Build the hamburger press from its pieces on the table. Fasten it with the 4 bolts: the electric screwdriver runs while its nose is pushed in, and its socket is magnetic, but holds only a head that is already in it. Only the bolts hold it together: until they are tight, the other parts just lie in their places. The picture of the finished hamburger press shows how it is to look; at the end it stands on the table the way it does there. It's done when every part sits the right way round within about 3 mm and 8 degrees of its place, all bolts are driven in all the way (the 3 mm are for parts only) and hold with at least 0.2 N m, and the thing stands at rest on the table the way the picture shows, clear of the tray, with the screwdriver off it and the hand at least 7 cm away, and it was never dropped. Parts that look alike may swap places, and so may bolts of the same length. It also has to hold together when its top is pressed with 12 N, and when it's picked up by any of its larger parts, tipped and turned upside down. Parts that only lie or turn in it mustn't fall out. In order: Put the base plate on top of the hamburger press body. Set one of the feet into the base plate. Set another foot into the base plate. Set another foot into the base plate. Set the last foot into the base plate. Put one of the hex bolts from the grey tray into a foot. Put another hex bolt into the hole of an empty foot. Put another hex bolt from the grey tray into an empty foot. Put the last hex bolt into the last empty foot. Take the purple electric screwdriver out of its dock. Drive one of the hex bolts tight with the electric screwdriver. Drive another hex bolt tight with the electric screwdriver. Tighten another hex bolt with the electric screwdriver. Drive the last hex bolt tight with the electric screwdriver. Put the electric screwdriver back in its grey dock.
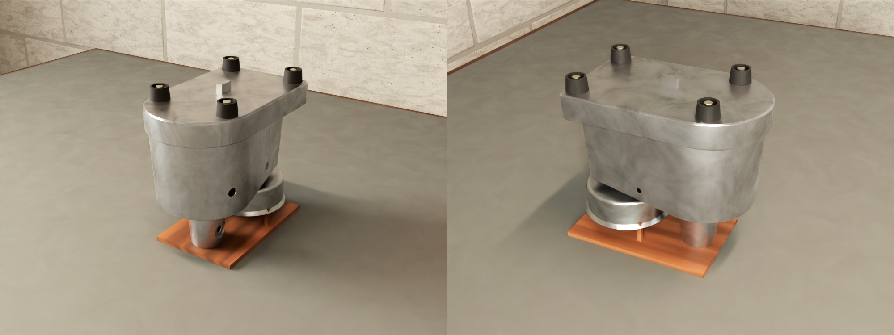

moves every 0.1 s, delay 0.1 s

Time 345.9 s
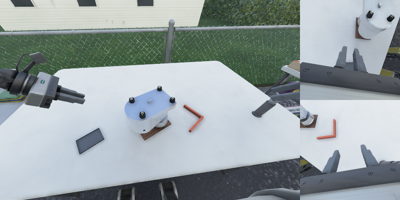C544 R629567329453575546570500572055e630522236 L436566319561573532545500411017e372536236 E493545

R554502499504523502504 L487503499499500503500
R553504502504523502500
R550507506504521502500 L499500500
R540509510504517501500
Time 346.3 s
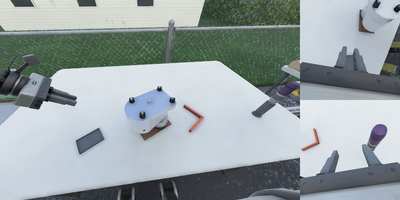C544 R652568328469570564590500544062e630522233 L429568318558576530545500411017e372535235 E493545

R529510511503513500500
R517509509501508500500
R508507507500504500505
R503503504
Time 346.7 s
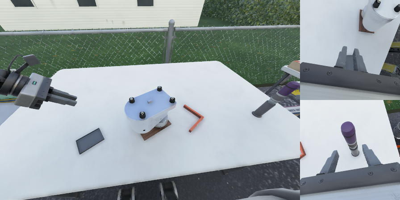C544 R666572332481567572597500525062e630524238 L429568318558576530545500411017e372535235 E493545

R501501501500500499497
hold
R499500500
hold
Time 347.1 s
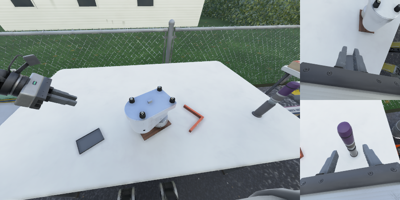C544 R667573333482567572597500524064e630524239 L429568318558576530545500411017e372535235 E493545

hold
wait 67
R500502502
R499504505500500501497
R497509511500500501507
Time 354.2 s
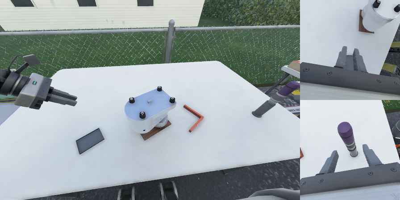C544 R666573334482567572597499524064e630525240 L429568318558576530545500411017e372535235 E493545

R495515516501500500490
R495519519500500500494
R495519521500500500497
R495517519
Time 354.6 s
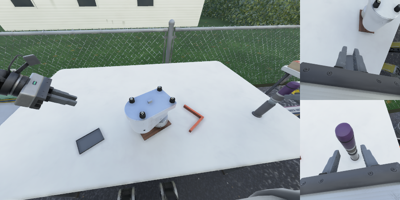C544 R665579340482567572597500524055e630527246 L429568318558576530545500411017e372535235 E493545

R496514515
R498509510
R499505505
R500503502
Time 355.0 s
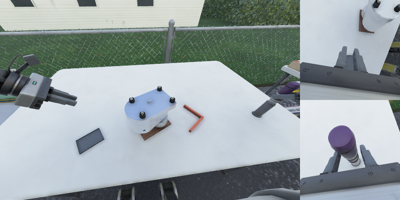C544 R663585347481567572597500525051e630530252 L429568318558576530545500411017e372535235 E493545

R500501501500500499503
R500500500
R500499500500500500496
hold
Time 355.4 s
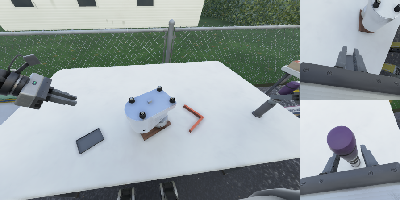C544 R663586347482567572597500525054e629530253 L429568318558576530545500411017e372535235 E493545

R500500500500500500460
R500500500500500500460
R500500500500500500490
R500500500500500500490
R500500500500500500490
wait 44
R500496500
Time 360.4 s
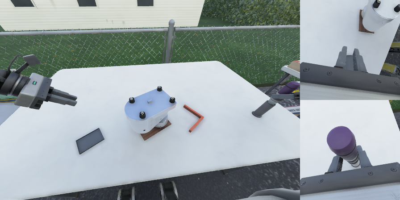C544 R663586347482567572597500525036e629530253 L429568318558576530545500411017e372535235 E493545

R500491500
R500482499 L499500500
R500474499 L499500500
R500467499
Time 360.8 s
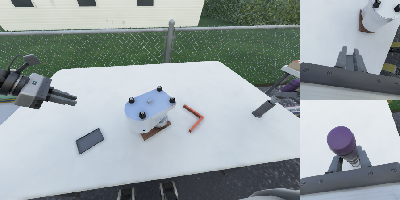C544 R663581347482567572597500524036e630529252 L429568318558576530545500411017e372535235 E493545

R500463500
R500460500
R498460500
R494459500500498500500
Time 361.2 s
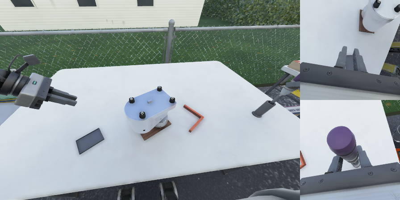C544 R663565347482567572597500524036e630528249 L429568318558576530545500411017e372535235 E493545

R488459499499496500500
R478461498498493500500
R470465497498491499500
R462471496497489499500
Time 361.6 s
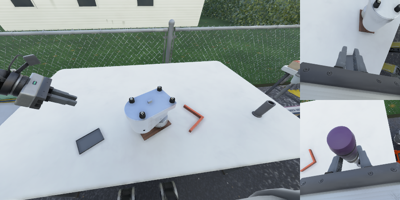C544 R656548346477569569595500532036e630527250 L429568318558576530545500411017e372535235 E493545

R457477495497488499500
R453482494497488498500
R450486493497488498500
R448488493497487498500
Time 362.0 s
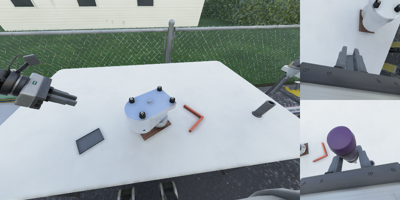C544 R637539344468573560588499547036e630526249 L429568318558576530545500411017e372535235 E493545

R448491494496487499500
R449492494497488499500
R450493494497489498500
R449494493497489498500
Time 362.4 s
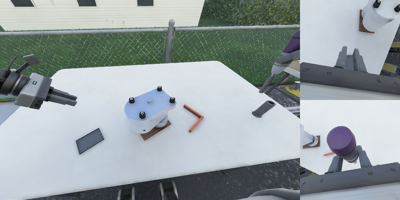C544 R614535341460577550578500563036e630526249 L429568318558576530545500411017e372535235 E493545

R448495494497488498500
R449496494498489498500
R450496493498489498500
R450496493498489498500e495498520
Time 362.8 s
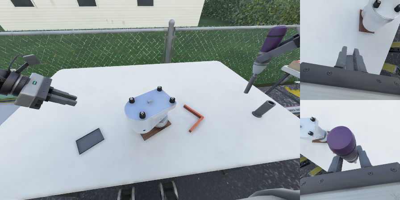C544 R592534338456581540566499575036e629527255 L429568318558576530545500411017e372535235 E493545

R449497494498489497500
R449498493498488497500e492496527
R450498493498489497500 Le500502500
R451497494498489497500e487495530
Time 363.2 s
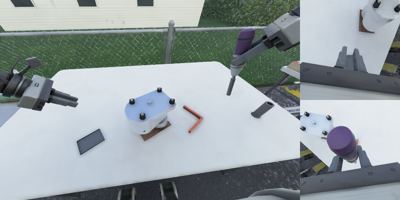C544 R570535335454584529553499585036e626528265 L429570318558576530545500411017e372536235 E493545

R451498494498489497500 Le500503501
R450497493498489498500e483492530
R450500493498489497500 Le500505501
R450497494499489497500e476489532
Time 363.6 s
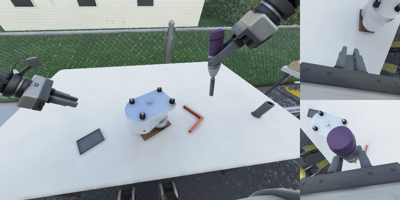C544 R548534332454587519538500593036e619527280 L429570318558576530545500411017e372536235 E493545

R450500494499489497500
R451497494500490497500
R453499493500490497500
R452499494499490497500
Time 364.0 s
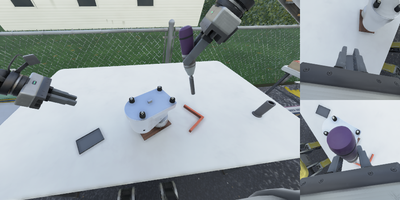C544 R526533329457590510522500597036e607521294 L429568318558576530545500411017e372535235 E493545

R452500494499490497500
R458502495500491498500
R467502496500493499500
R478502498500496499500
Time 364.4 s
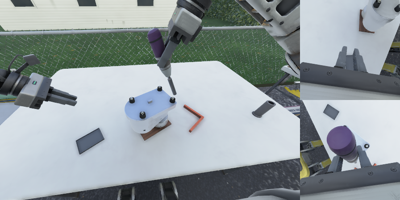C544 R507534327460592503508500600036e591518305 L429568318558576530545500411017e372535235 E493545

R487501499
R494500499500499500500
R499499500
hold
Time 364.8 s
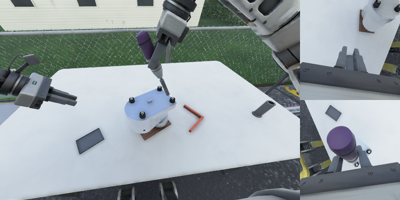C544 R501534326461592502505500600036e585517308 L429568318558576530545500411017e372535235 E493545

hold
hold
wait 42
R502500500
R509505500
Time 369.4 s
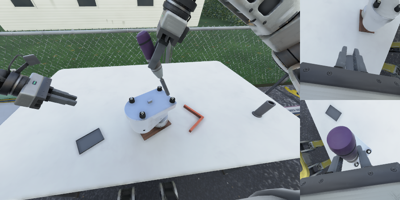C544 R502535327461592502505500600036e585517308 L429568318558576530545500411017e372535235 E493545

R513509500
R509507500
R504504500
R501502500
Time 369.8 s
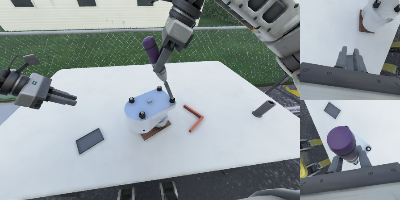C544 R505538327460592502505500600036e589520307 L429568318558576530545500411017e372535235 E493545

R502502500
R503501499
R503499499
R503499500
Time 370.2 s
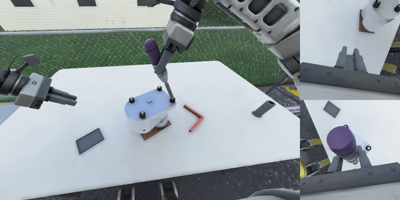C544 R506539327461592502505500600036e590520306 L429568318558576530545500411017e372535235 E493545

R503499500
R503498500
R503498499
R503498499
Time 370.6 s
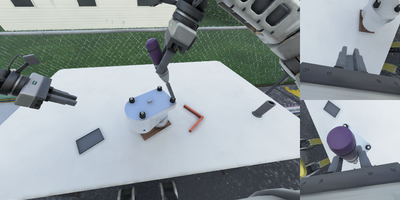C544 R508539327460592502505500600036e591521306 L429568318558576530545500411017e372535235 E493545

R504498499501500502500
R509496500501500506500
R513494500501500510500e524507486
R515493499500500512500
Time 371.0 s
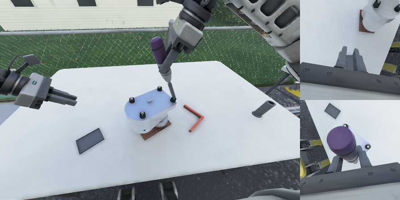C544 R510538327455589503505499600036e594522304 L429568318558576530545500411017e372535235 E493545

R514494498500500513500
R514495499501500513500
R515496500501500512500
R515497500500500512500
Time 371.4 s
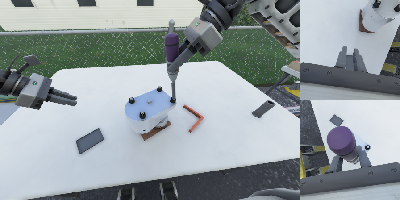C544 R517536326438579504505499600036e605527296 L429568318558576530545500411017e372536235 E493545

R516497499500500513500
R518498499501500515500
R520500498501500516500
R521501499501500516500
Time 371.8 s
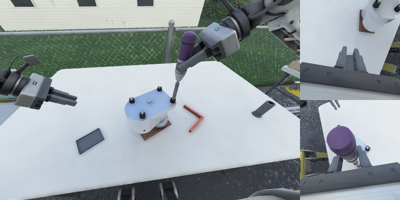C544 R524535326423563504505500600036e615533285 L429568318558576530545500411017e372536235 E493545

R516502499501500512500
R500501499500500500500
R486501499499499490500
R479502499499499486500
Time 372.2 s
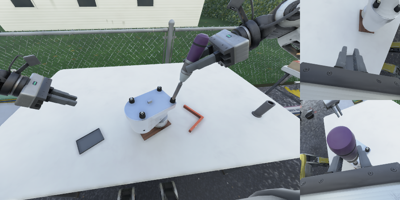C544 R527535326417555505505500600036e621535276 L429568318558576530545500411017e372536235 E493545

R482502499499500488500
R490501499
R497501500500501498500
hold
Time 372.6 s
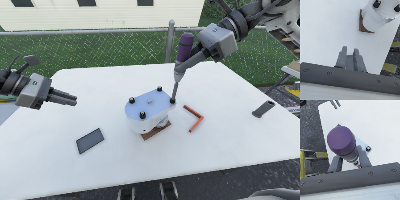C544 R522536325426567504505500600036e615533286 L429568318558576530545500411017e372536235 E493545

hold
hold
hold
hold
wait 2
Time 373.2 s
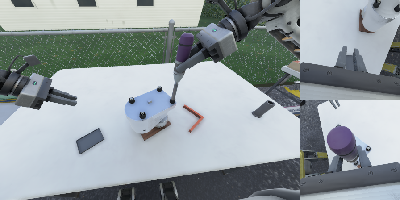C544 R522536325426567505506500600036e615533286 L429568318558576530545500411017e372536235 E493545

hold
hold
hold
hold
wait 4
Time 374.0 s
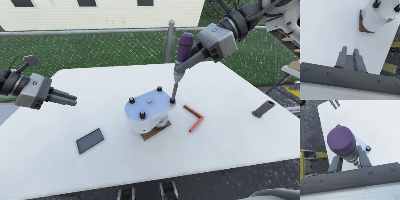C544 R522536325426567505506500600036e615533286 L429568318558576530545500411017e372536235 E493545

hold
R500502500
R500503500
hold
R499503500
R499504501
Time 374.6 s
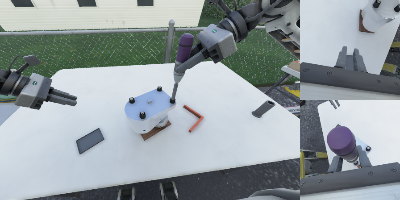C544 R522536325426567505506499600036e615533286 L429568318558576530545500411017e372536235 E493545

hold
R500503500
R500504500
hold
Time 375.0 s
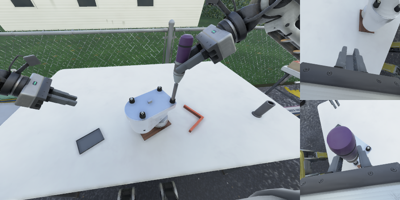C544 R522536325426567505506500600036e615533286 L429568318558576530545500411017e372536235 E493545

hold
R499504501
hold
hold
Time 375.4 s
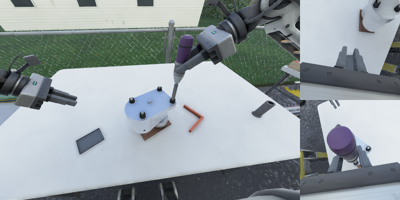C544 R522537325426567505506500600036e615533286 L429568318558576530545500411017e372536235 E493545

R499504500
hold
hold
hold
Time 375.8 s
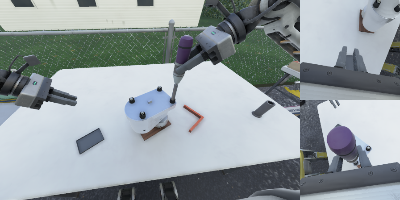C544 R522537325426567505506499600036e615533286 L429568318558576530545500411017e372536235 E493545

R500504501
hold
hold
R499504500
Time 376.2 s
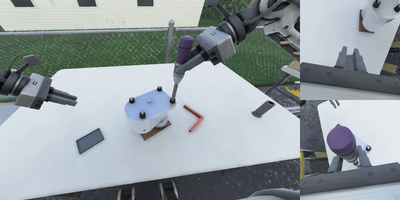C544 R522537325426567504506500600036e615533286 L429568318558576530545500411017e372536235 E493545

hold
hold
hold
R499504501
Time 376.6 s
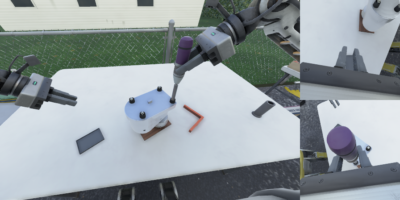C544 R522537325426567505506499600036e615533286 L429568318558576530545500411017e372536235 E493545

hold
hold
R500504500
hold
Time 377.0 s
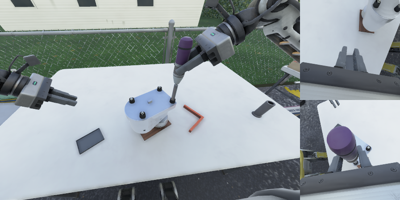C544 R522538325426567504506500600036e615534286 L429568318558576530545500411017e372536235 E493545

hold
R499504501
hold
R499504500
